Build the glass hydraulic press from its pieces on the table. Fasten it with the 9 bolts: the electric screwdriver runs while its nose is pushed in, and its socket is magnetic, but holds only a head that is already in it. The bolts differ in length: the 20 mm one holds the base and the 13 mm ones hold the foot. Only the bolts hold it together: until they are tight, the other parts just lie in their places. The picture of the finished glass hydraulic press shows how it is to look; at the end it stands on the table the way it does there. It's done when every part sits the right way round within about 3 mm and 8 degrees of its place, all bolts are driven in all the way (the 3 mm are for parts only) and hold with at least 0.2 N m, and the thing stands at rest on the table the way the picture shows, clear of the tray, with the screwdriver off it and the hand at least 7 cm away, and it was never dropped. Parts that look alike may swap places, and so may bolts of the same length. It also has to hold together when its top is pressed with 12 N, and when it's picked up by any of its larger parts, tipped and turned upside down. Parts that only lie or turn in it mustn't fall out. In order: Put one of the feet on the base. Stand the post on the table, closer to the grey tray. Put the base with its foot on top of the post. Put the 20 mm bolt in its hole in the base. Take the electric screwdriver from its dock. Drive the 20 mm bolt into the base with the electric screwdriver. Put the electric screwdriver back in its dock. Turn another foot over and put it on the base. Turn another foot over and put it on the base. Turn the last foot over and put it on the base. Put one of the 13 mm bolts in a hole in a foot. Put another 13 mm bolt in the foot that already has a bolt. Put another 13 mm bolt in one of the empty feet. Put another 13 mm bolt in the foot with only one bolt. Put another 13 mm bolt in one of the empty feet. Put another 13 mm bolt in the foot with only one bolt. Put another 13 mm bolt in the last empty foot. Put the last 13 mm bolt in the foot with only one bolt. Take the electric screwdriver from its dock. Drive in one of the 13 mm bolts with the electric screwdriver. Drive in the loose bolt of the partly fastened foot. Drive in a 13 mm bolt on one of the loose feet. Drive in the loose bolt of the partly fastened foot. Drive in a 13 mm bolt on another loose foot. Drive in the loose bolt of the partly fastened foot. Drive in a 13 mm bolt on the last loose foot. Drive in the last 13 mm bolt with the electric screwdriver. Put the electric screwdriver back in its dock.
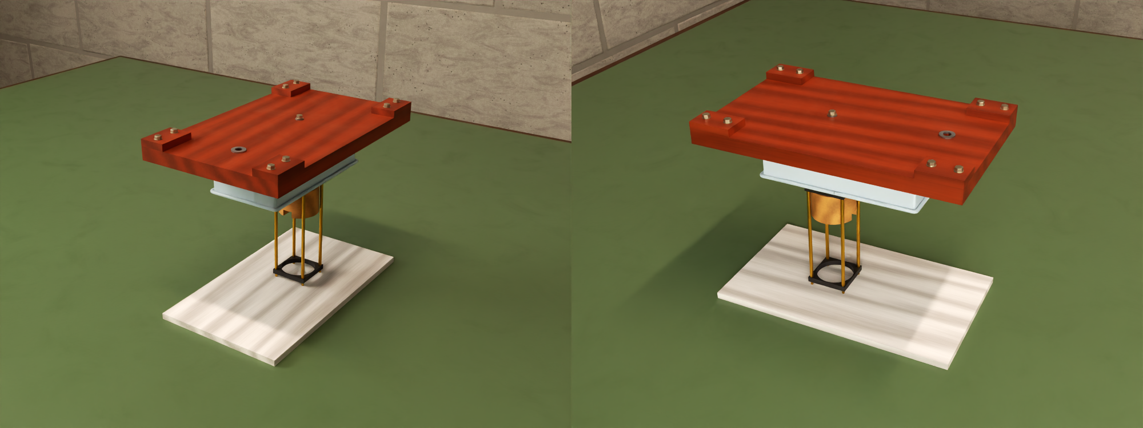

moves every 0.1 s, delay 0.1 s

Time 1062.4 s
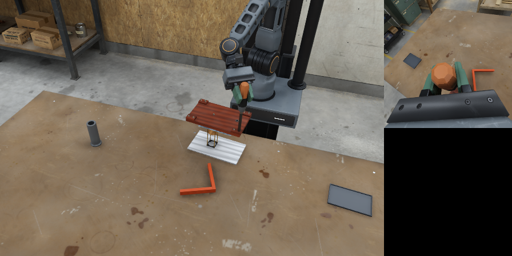C541 R551666476522549415403500475029e587603577

hold
R500504499
hold
hold
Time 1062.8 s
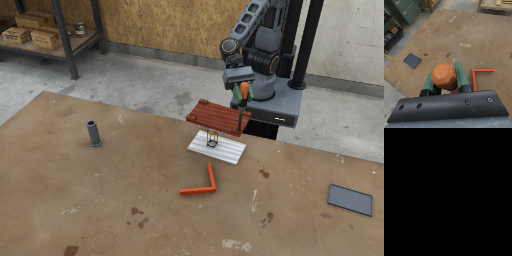C541 R551666476522548415403500475029e587603577

hold
hold
hold
hold
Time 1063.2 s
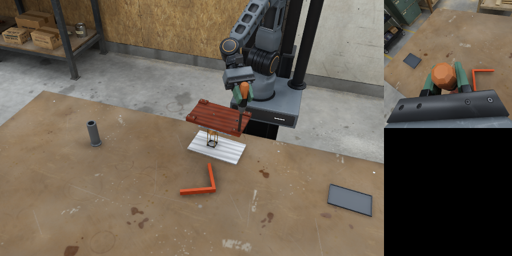C541 R551666476522548415403500475029e587603577

hold
hold
hold
hold
